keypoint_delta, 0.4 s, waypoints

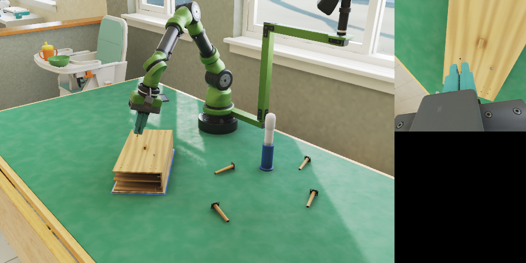R -193 555 1202, -29 95 -6, 91 30 29, 6. Camera 717, 0 42 91, 100 0 0

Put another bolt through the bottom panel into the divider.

R449528495566518499559503484
